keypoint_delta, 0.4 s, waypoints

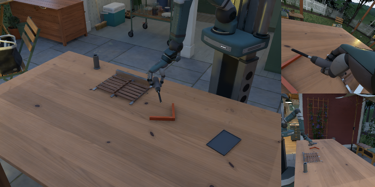R 78 761 1226, 3 94 -34, -100 0 -9, 20, tips 16 27 124, 21 63 126, 4 61 125. Base. Camera 880, -1 55 83, 100 1 0

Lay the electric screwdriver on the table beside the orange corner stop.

R506554495486501499516501501t504527490i499480493m500493497 B500500500
